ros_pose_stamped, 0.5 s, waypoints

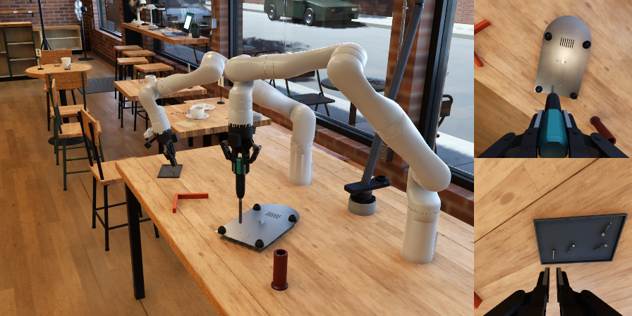R 519 -630 830, -24 14 -96, -50 -86 0, 10. L 506 -8 1021, 0 0 -100, -63 78 1, 27. Camera 1146 1254 1576, -42 -84 -35, -90 44 0
right_pose: {position: {x: 0.5193, y: -0.6301, z: 0.8298}, orientation: {x: -0.956, y: 0.258, z: 0.134, w: 0.037}}
right_gripper: {position: 0.0100}
left_pose: {position: {x: 0.5058, y: -0.0077, z: 1.0209}, orientation: {x: 0.335, y: -0.942, z: -0.003, w: 0.001}}
left_gripper: {position: 0.0273}

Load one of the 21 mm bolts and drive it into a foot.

right_pose: {position: {x: 0.5190, y: -0.6304, z: 0.8301}, orientation: {x: -0.956, y: 0.258, z: 0.134, w: 0.037}}
right_gripper: {position: 0.0095}
left_pose: {position: {x: 0.5052, y: -0.0085, z: 1.0055}, orientation: {x: 0.335, y: -0.942, z: -0.003, w: 0.001}}
left_gripper: {position: 0.0175}
